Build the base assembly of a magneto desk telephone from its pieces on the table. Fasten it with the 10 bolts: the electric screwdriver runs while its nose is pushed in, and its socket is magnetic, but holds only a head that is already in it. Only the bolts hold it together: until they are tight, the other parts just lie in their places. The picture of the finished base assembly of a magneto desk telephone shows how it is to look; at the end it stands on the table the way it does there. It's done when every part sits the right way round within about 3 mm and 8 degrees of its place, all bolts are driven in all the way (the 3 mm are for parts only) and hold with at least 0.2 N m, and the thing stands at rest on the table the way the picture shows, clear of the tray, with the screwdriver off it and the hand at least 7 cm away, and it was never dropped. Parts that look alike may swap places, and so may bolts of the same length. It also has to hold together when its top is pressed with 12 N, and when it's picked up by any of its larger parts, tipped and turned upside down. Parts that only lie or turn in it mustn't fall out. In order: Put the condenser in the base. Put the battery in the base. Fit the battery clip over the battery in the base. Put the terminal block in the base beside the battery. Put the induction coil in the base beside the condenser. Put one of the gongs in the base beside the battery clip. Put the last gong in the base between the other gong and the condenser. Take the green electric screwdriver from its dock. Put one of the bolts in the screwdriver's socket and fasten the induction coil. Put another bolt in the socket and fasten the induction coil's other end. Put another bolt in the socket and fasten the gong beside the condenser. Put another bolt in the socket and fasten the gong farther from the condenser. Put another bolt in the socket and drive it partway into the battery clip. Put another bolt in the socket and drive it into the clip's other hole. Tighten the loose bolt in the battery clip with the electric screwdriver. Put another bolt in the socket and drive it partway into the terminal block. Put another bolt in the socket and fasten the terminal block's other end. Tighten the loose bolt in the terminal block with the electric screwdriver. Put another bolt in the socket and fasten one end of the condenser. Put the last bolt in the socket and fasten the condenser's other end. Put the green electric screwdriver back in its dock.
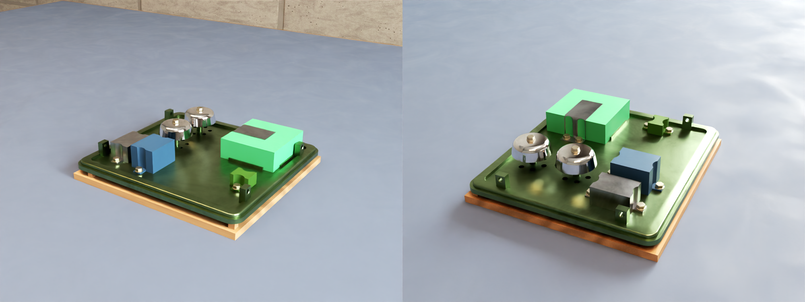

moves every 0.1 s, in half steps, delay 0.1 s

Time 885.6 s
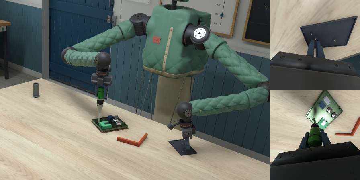C520 R468681690499600499599501487036e406653797 L590722636521598498505500600008e696645679

R500496506
R499498507
hold
R495498504
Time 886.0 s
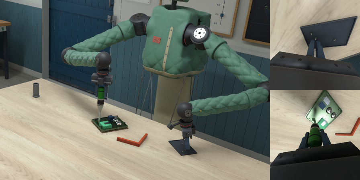C520 R468681690500600498599500487036e405653797 L590721636521598498505500600008e696645679

R496496501
R498496501
hold
hold
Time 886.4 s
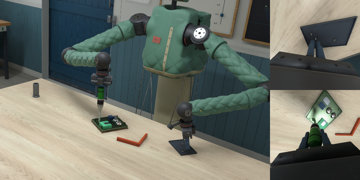C520 R468681690500600499599500487036e405653797 L590721636521598498505500600008e696645679

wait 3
Re529546491
R499498503
R501504504
R501506502
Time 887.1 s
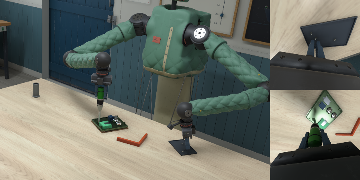C520 R468681690500600499599500487036e408659797 L590721636521598498505500600008e696645679

hold
R501506502
R499506503
R501508502
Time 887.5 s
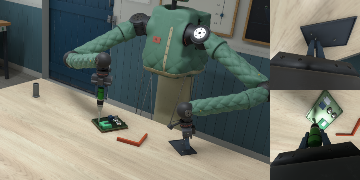C520 R468682690499600499599501487036e409659797 L590721637521598498505500600008e696645679

hold
R501508502
hold
hold
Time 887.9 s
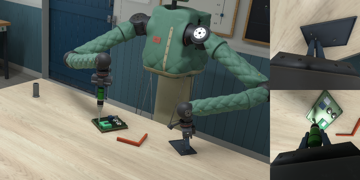C520 R468682690499600500599501487036e409659797 L590721637521598498505500600008e696645679

hold
hold
Re514526498
hold
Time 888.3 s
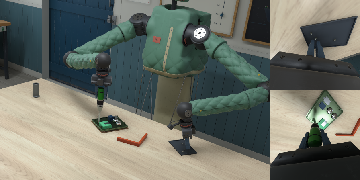C520 R468682690499600500599500487036e409659797 L590721637521598498505500600008e696645679

hold
hold
hold
hold
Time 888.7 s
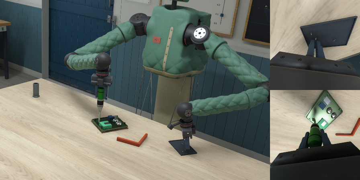C520 R468682690499600499599500487036e410662797 L590721637521598498505500600008e696645679

hold
hold
hold
hold
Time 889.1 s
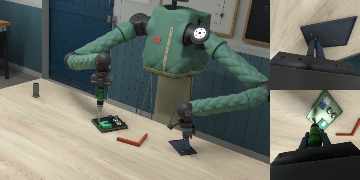C520 R468682690500600499599500487036e410662797 L590721636521598498505500600008e696645679

R501504502
R501498502e499492496
R501494504
R501494504e496488495
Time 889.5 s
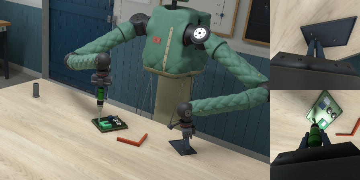C520 R468682690500600499599500487036e410661797 L590722636521598499505500600008e696645679

hold
hold
hold
hold
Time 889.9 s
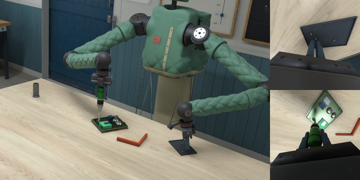C520 R468681690499600499599501487036e409660797 L590721637521598498505500600008e696645679

hold
hold
hold
hold
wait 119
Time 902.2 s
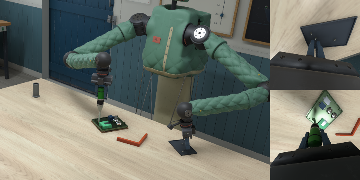C520 R468681690499600499599501487036e409660797 L590721636521598498505500600008e696645679

R499498503
hold
hold
hold
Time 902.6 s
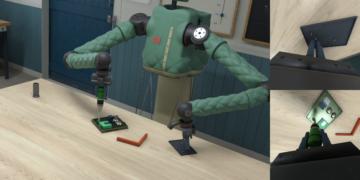C520 R468681690500600499599500487036e409659797 L590721636521598498505500600008e696645679

hold
R501498502
hold
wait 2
Re511518496
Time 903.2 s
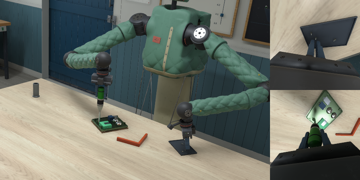C520 R468681690499600499599501487036e409659797 L590721636521598498505500600008e696645679

hold
hold
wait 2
R501496504
hold
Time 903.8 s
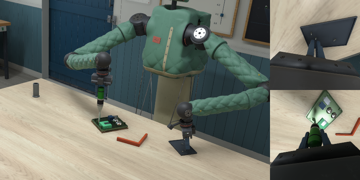C520 R468681690499600499599501487036e410661797 L590721636521598498505500600008e696645679

R501498502
R501498502
hold
R503496501
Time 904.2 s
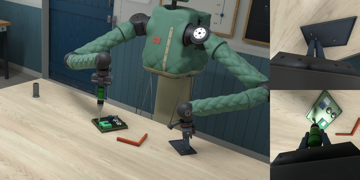C520 R468681690499600499599501487036e410661797 L590721637521598498505500600008e696645679

hold
R501498502
hold
hold
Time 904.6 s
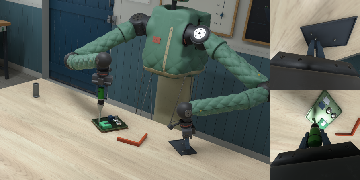C520 R468681690499600499599500487036e410661797 L590722636521598499505500600008e696645679

hold
hold
R499498503
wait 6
Re525534492
hold
hold
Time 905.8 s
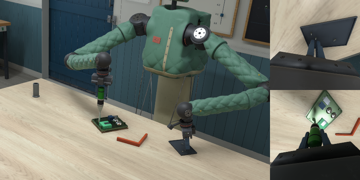C520 R468681690500600499599500487036e411664797 L590721636521598498505500600008e696645679

hold
hold
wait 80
R501502504
R501504502
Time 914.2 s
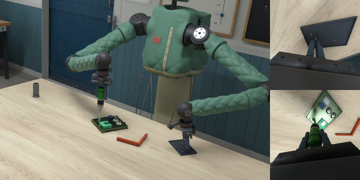C520 R468681690500600499599500487036e413666797 L590721636521598498505500600008e696645679

R499506503
R499506503
hold
R501506502
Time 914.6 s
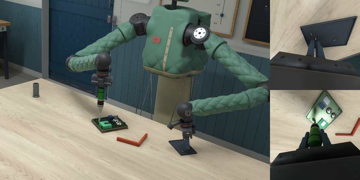C520 R468682690500600499599500487036e413666797 L590721637521598498505500600008e696645679

hold
R501508502
hold
hold
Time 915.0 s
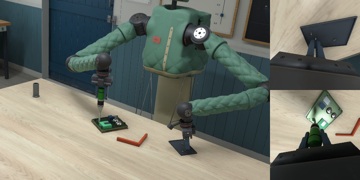C520 R468682690499600499599501487036e413666797 L590721637521598498505500600008e696645679

hold
hold
hold
Re513518499
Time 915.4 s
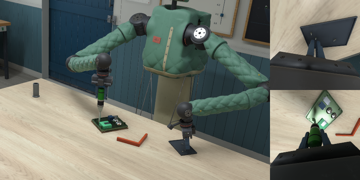C520 R468683690499600499599501487036e413666797 L590721637521598498505500600008e696645679

R500500504
R499480503e486470491
R499462503e467434487
R499466503
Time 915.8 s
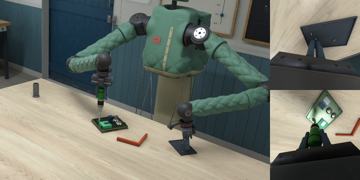C520 R468682690499600499599501487036e413666797 L590722636521598499505500600008e696645679

R501478504
hold
R499492503
hold
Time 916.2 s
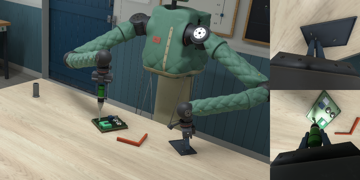C520 R468678690500600499599500487036e409659796 L590721637521598498505500600008e696645679

hold
hold
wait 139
L499500503500498500500
L499506503
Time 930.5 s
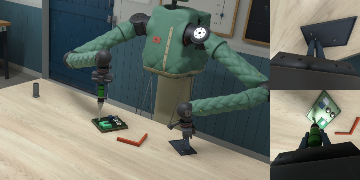C520 R468678690500600499599500487036e409659796 L590721636521598499505500600008e696645679

L499508503500496500500
L501508502
L501506502
L501508502
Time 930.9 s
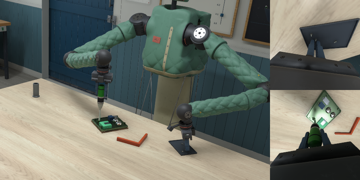C520 R468678690500600499599500487036e409659796 L590724636521598499503500600008e696646679

L501508504
hold
L499496503
hold
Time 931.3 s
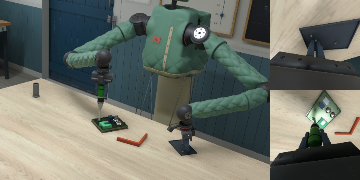C520 R468678690500600499599500487036e409659796 L590725636521598499503500600007e696646680

L501496502
hold
hold
hold
hold
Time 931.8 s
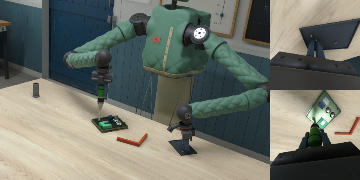C520 R468678690500600499599500487036e409659796 L590725636521598499503500600008e696646680

L499496503500500500503
L500498504500500500503
L500498504500500500503
L501496504500500500503
L501496502500500500503
L501496502500500500497
hold
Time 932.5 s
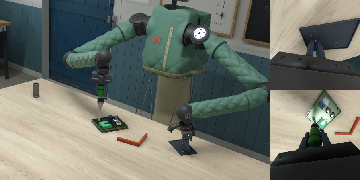C520 R468678690500600499599500487036e409659796 L590725637521598499503500600011e696646680

hold
L499496503499500498495
hold
hold
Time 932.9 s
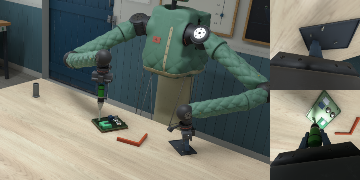C520 R468678690500600499599500487036e409659796 L590725637521598499503500600000e696646680

hold
hold
hold
hold
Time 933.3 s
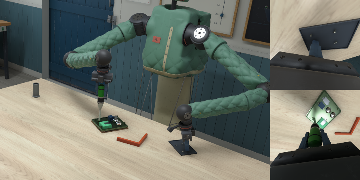C520 R468678690500600499599500487036e409659796 L590725637521598499503500600000e695647680

hold
hold
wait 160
L499494503
L500484504
